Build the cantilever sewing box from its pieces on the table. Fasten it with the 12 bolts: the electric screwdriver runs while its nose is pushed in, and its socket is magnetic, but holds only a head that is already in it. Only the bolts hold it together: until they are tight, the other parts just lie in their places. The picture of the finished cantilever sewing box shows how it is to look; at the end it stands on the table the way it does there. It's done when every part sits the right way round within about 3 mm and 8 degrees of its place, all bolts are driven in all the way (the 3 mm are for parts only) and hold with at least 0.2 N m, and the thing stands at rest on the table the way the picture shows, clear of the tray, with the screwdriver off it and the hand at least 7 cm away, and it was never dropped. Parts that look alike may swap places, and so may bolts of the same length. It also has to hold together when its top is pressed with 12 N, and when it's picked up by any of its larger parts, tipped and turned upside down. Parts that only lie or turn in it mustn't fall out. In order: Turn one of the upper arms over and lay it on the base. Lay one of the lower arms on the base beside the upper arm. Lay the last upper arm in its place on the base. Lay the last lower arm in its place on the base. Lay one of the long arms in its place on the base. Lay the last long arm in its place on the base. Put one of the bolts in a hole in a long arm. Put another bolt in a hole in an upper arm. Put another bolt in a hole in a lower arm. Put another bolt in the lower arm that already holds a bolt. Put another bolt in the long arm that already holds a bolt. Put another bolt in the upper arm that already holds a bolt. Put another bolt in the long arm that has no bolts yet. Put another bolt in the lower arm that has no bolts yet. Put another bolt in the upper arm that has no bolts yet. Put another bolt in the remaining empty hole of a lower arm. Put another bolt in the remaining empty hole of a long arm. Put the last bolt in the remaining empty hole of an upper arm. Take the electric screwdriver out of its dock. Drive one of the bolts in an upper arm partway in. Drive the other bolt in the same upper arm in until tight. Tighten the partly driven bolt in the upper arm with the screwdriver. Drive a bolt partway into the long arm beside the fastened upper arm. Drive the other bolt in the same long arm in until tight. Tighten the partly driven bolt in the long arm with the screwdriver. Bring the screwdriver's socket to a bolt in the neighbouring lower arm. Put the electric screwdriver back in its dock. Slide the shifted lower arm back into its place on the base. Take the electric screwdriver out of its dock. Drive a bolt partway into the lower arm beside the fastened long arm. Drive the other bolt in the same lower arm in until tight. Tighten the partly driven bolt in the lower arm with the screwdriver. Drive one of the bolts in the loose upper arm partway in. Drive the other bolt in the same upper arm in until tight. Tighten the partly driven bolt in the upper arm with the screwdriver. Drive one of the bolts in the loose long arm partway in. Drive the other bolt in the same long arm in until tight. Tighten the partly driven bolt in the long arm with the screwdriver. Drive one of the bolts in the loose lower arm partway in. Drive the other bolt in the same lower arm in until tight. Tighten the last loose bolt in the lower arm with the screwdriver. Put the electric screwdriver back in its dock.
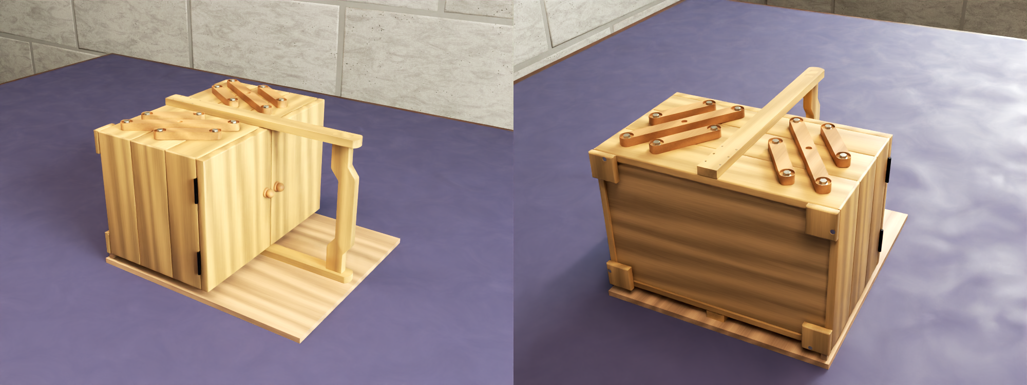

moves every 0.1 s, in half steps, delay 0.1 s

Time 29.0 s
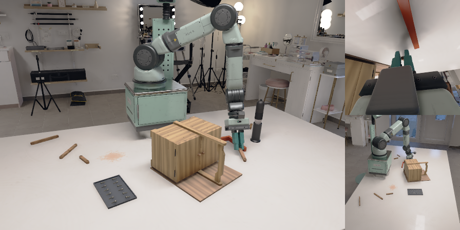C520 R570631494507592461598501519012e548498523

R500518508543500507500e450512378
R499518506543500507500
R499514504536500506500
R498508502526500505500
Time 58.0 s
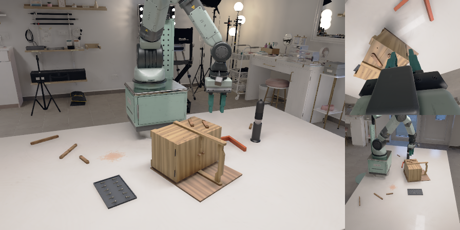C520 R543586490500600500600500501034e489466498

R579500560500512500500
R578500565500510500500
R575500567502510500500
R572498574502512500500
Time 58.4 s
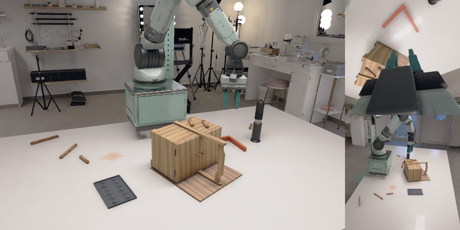C520 R559586502500600499600500492034e502469501

R569498579500512498500
R564500584500512498500
R561504589500512500500
R555512592500510500500
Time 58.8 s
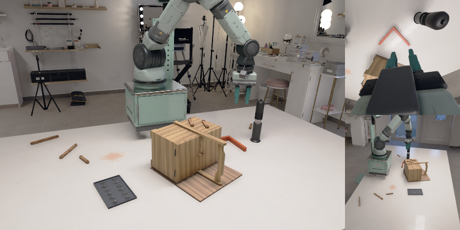C520 R574586519501600500599499484034e515472507

R551528599500510500500
R548548604500512500500
R544562605500512500500
R539570610500512500500
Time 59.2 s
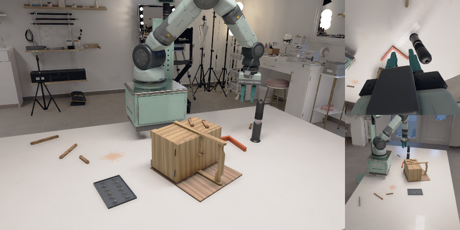C520 R586592540500600500597500475034e529478517

R532572616502512500500
R524572618502510498500
R517572611500510498500
R511572596500510500500
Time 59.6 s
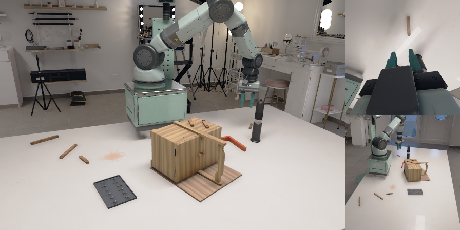C520 R593607564500600500594500467034e545490533

R507570570
R502564536500502498500
R500548510500502498500
R500528502
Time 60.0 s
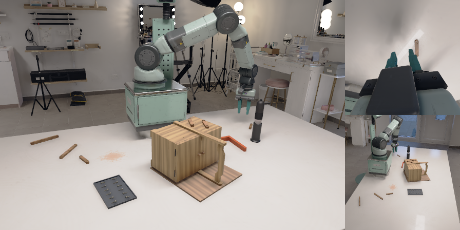C520 R594622579500600500593500463034e553501546

R502512500
R500504500
hold
hold
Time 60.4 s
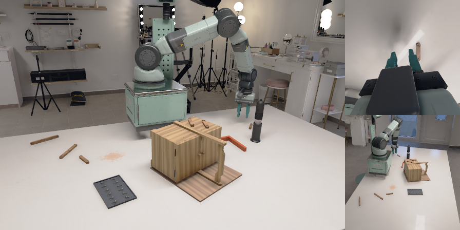C520 R594626579500600500593500462034e554504547

R500500500
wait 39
R502500500
R505500495
R511500487
R524500472
R536502459
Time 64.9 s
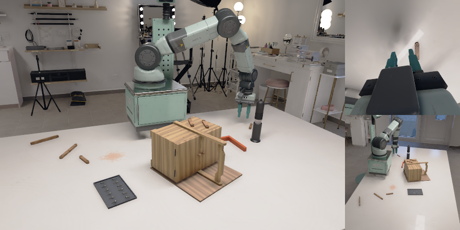C520 R596626578500600500593500462034e554504546

R537514457500502500500
R529526465
R518536478
R508540490
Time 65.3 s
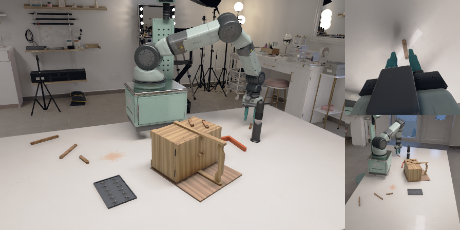C520 R603628570500600500592500462034e556510540

R502532498
R500518500
hold
hold
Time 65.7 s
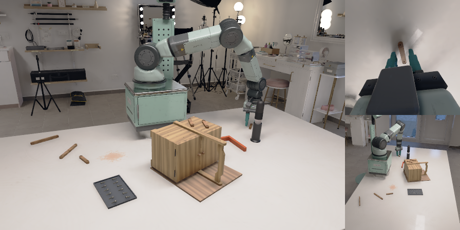C520 R604635569500600500592500461034e558515540

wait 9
R500500500500500500472
hold
hold
hold
hold
hold
hold
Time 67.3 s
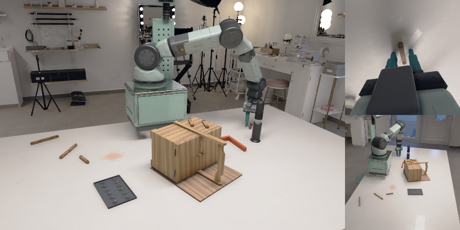C520 R604635569500600500592500461034e558515540

hold
hold
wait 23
R500494500
R500482500
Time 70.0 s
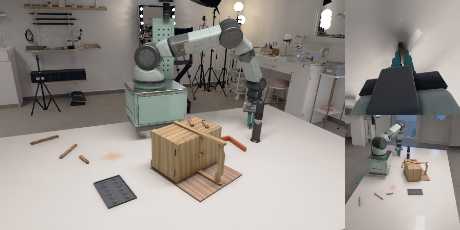C520 R604635569500600500592500461012e558515540

R500458502
R500438502
R500424500
R500416498
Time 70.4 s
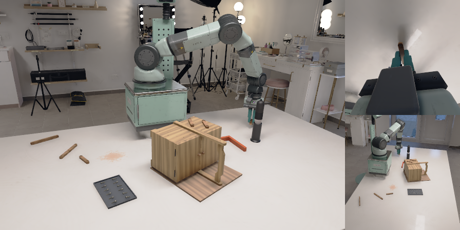C520 R604627569501600500592499462012e556509539

R498414498e473448479
R499414496
R499416486500504502500
R495416470500506502500
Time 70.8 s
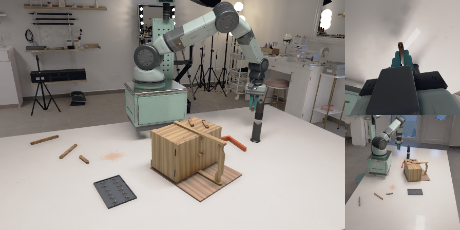C520 R604609568501600500592499461012e550497536

R488416437502512500500
R483416405500520500500
R477414386500526500500
R470416384500526500500
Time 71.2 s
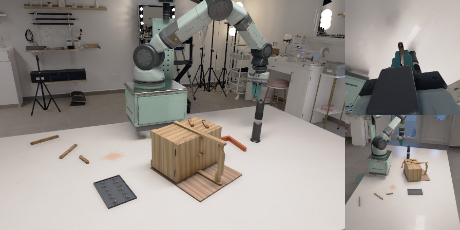C520 R600588553501600500587499451012e536481525

R464418385500526500500
R461424388500526502500
R453442390500528502500
R450464394500528500500
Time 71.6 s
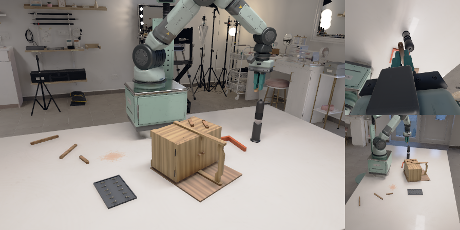C520 R594573531501600500577499437012e524473518

R445482400500526500500
R442494404500526500500
R436500408498528500500
R431500411498528500500
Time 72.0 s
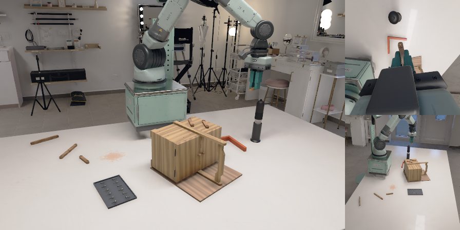C520 R582568509501600500563499422012e511467513

R426500416500526500500
R423500423500526500500
R420500428500528502500
R420500436500526502500
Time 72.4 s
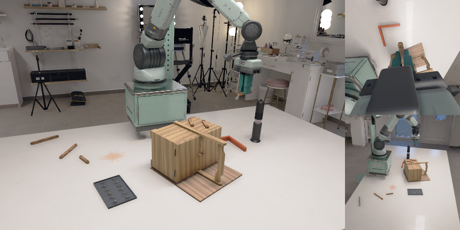C520 R566568491502600500546499411012e501463511

R416502437500526500500
R415500441498526500500
R411500448498528500500
R408498455500528500500
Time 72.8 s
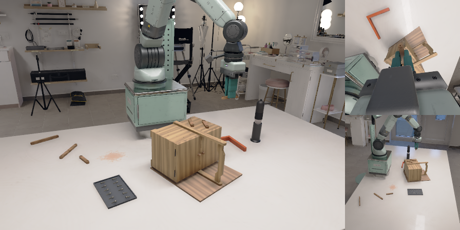C520 R548568478501600500528499404012e491460511

R407500461500528500500
R411502467500526502500
R411506471500526500500
R410516475500526500500
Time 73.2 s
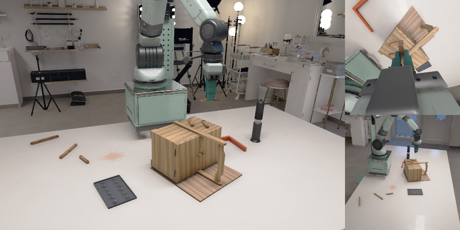C520 R529568470501600499507499400012e483457513

R412534481500528500500
R411552487500526502500
R418566492500524502500
R431570495498522500500
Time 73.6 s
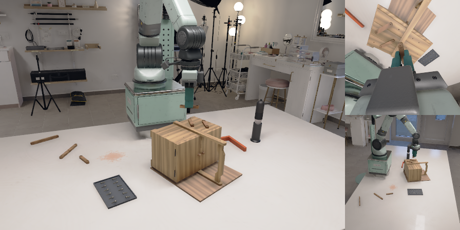C520 R509575465501600499487500401012e478457512

R454568498498514500500
R475558499500508500500
R490540500
R498520500
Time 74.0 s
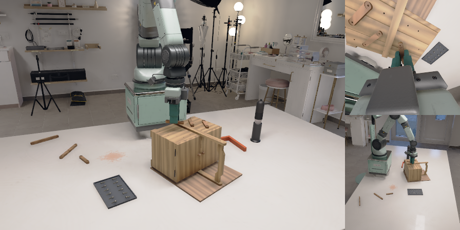C520 R499589465501600499476499403012e477461503

hold
hold
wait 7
R498502500
R497506503
